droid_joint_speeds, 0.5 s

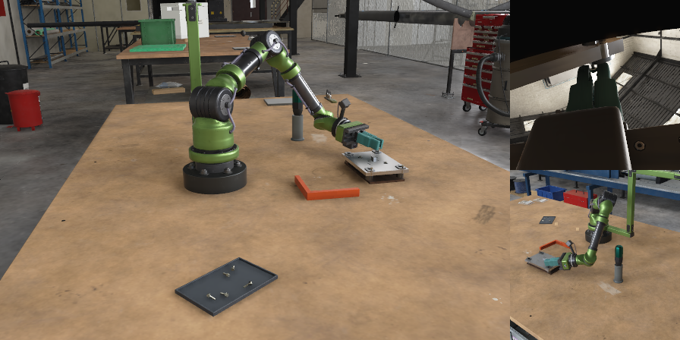R joints -53 62 -25 92 -87 81 -57, 482 72 820, 49 -85 -16, 87 50 0, 6. Camera -70 -1216 1199, 14 94 -32, 99 -15 -2

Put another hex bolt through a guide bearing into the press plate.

[0.01, 0.01, 0.00, -0.02, 0.00, 0.00, 0.00, 0.96]
